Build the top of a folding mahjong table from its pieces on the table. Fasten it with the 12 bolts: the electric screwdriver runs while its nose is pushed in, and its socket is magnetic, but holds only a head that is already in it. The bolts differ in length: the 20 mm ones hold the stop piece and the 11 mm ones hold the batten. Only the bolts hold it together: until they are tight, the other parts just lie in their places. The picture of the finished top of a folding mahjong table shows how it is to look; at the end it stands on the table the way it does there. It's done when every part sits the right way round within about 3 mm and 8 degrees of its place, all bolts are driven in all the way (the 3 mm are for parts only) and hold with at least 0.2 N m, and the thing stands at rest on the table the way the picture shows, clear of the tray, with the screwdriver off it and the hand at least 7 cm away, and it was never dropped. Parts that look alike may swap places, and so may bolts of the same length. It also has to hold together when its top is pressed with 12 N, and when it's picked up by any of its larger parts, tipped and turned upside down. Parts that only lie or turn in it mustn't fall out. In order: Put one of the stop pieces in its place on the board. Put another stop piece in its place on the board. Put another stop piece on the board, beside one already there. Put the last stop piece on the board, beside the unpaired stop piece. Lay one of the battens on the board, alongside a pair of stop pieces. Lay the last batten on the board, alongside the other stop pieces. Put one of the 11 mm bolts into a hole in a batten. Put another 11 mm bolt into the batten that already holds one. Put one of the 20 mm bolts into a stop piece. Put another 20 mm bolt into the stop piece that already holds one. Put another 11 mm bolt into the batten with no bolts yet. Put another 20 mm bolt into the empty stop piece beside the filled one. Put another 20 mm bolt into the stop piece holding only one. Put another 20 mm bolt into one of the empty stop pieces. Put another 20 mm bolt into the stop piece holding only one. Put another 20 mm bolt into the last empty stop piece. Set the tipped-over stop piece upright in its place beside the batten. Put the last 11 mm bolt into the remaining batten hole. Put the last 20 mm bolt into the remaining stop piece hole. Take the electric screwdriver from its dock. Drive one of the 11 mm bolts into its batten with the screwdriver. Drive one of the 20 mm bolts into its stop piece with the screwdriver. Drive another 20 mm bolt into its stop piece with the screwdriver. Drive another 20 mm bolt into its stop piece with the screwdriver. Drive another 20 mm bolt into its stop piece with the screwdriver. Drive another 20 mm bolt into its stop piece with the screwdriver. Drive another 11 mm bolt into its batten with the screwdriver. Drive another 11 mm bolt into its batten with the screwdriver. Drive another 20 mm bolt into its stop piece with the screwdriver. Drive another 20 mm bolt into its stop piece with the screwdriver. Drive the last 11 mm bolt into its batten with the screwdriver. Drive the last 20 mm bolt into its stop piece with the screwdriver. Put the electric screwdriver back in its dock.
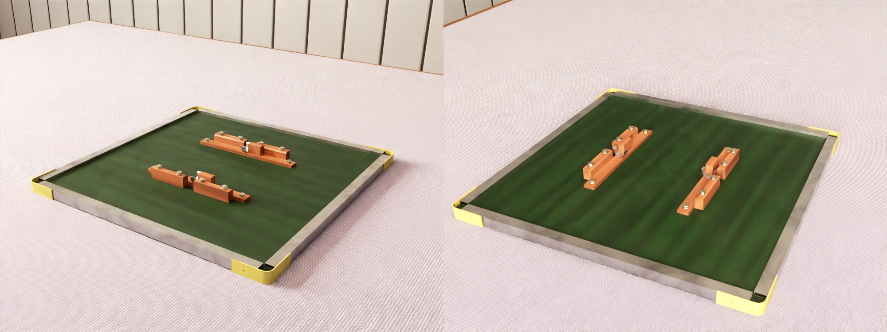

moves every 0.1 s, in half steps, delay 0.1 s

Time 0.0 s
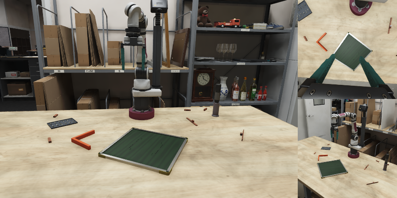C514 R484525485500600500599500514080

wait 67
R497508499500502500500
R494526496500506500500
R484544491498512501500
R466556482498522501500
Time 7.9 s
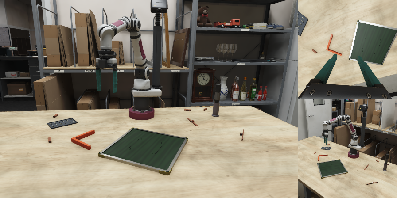C514 R452550472499600498595500468063

R401542481497530503500
R401542483497530503500
R401542487497530503500
R398540492497528503500
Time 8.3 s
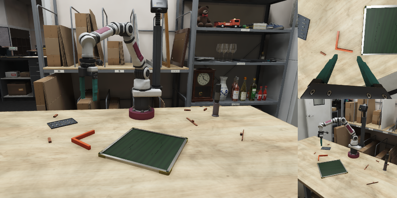C514 R432558468498600497586500449063

R398542497497526505503
R400546498497526505500
R403550499497526503500
R404552503497526503496
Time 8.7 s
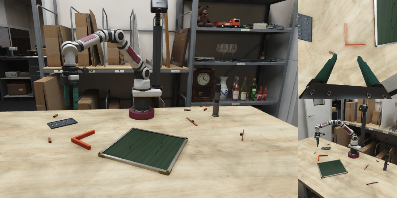C514 R412568467496600497575501433066

R406556509497524503500
R409562512497524503500
R420566512497522503500
R430570511497520505500
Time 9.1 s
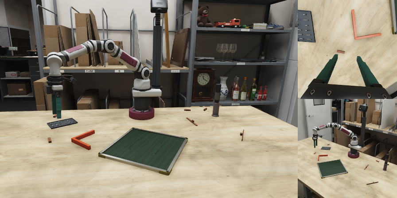C514 R394580469495600496562500422062

R444570508497516505500
R460566507497512503500
R474556505499510503500
R486546503
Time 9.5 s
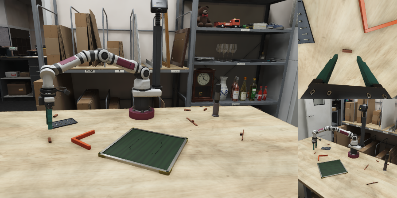C514 R384594471494600496553500415062

R494532500499504503500
R497516499
hold
hold
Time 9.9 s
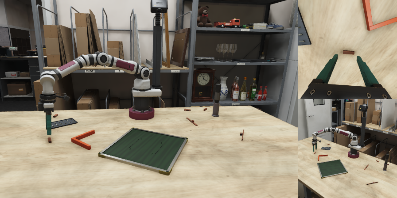C514 R383599471493600495551500414062

R500500500
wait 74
R499512498
R501526497
R503534495500498500500
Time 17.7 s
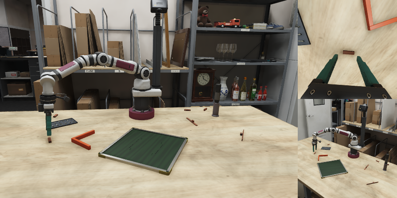C514 R383601471493600495551500414062

R503536495
R503532497500498500500
R502524499
R500514500
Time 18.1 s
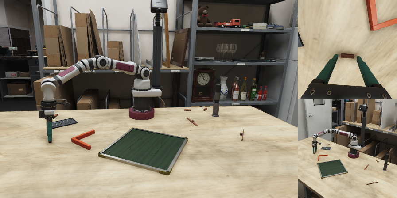C514 R383608470493600496552500415062

hold
hold
R500500500500500500494
hold
hold
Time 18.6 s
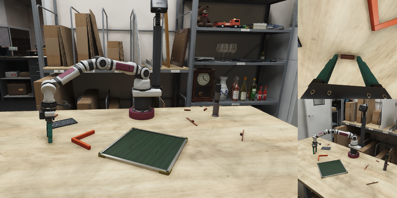C514 R383609470493600495552500415062

R500500500500500500494
hold
R500500500500500500494
hold
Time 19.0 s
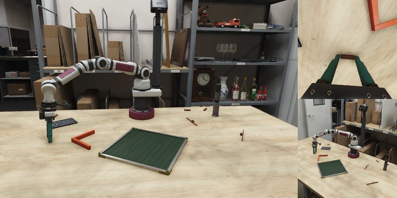C514 R383609470493600495552500415050

R500500500500500500494
hold
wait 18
R500498500
R504482499500496500500
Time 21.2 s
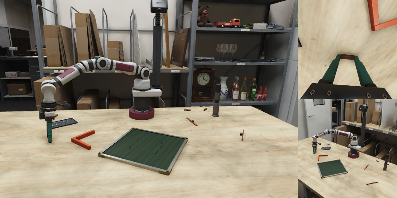C514 R383609470493600495552500415045

R511466496500488500500
R536458488500476500500
R563460479500464500500
R587466471502454499500
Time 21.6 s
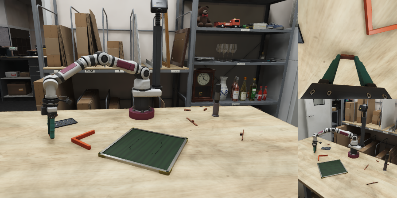C514 R388602469493600494562500421045

R601474468501450497500
R608480470501450497500
R609484474501450497500
R612486475501450497500
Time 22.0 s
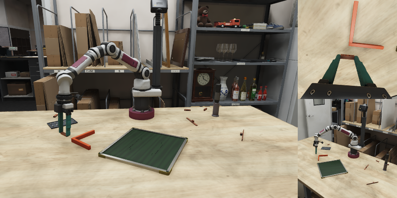C514 R408597462495600492585501447045

R612488477501450497500
R614492481499448498500
R613494483499448498500
R613496485501446497500
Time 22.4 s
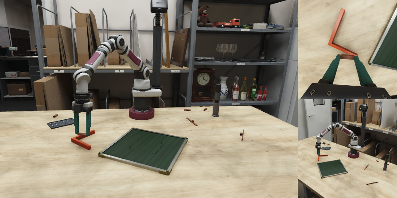C514 R431595458497600491598501480045

R613498489501446497500
R612500494501444497500
R613502496501444497500
R613502498501442497500
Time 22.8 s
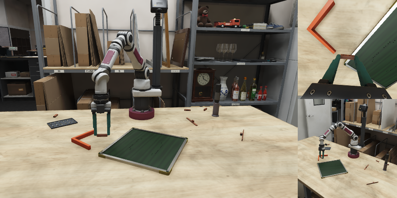C514 R454594456501600492598501519045

R613504502499442498500
R609506505499442498500
R608510508501442497500
R602514510501442497500
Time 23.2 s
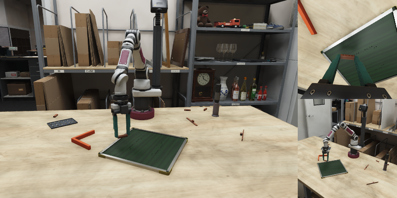C514 R476595457504600493583501556045

R597518512501442497500
R584522512499446498500
R569524510499452498500
R551524508499460498500
